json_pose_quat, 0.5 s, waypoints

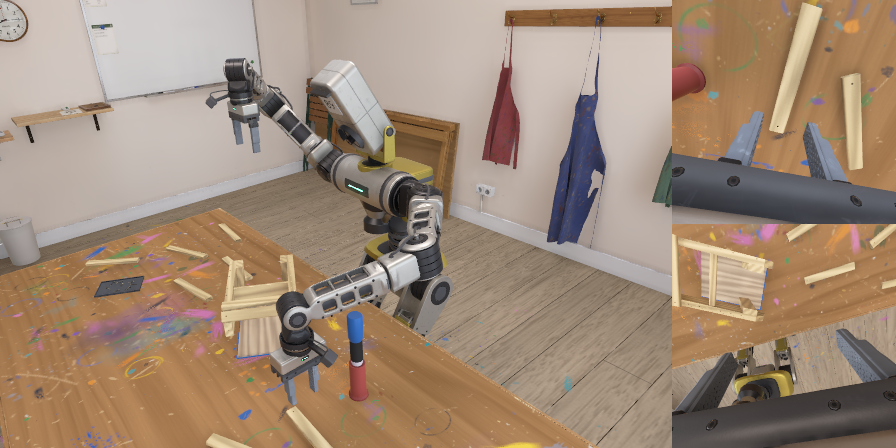R 348 -204 497, 0 0 -100, 0 -100 0, 110. L 538 382 111, 0 -1 -100, 100 8 0, 45. Base. Camera 879 1106 868, -48 -77 -42, -83 55 -6
{"right": {"position": [0.348, -0.204, 0.497], "rotation": [0.000, -1.000, 0.001, 0.000], "gripper": 0.110}, "left": {"position": [0.538, 0.382, 0.111], "rotation": [0.001, 0.678, 0.735, -0.003], "gripper": 0.045}, "base": [0.000, 0.000, 0.000]}

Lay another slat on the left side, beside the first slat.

{"left": {"position": [0.541, 0.389, 0.047], "rotation": [0.001, 0.692, 0.721, 0.000]}}
